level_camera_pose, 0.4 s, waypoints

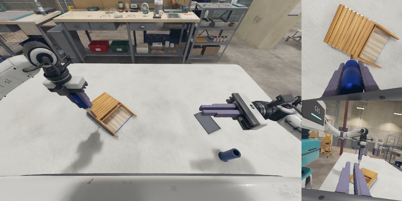R 193 306 194, -100 0 0, 0 0 100, 10. L -329 411 293, -1 100 1, 100 1 0, 37. Base. Head 0 52. Camera 610, 0 79 62, 100 0 0
R548577299400500500500500600010 L418603323499600501600501500037 B500500500 E500500

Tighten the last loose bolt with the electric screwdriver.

R548577298400500500500500600010 L417602324499600500600501500000 E500501
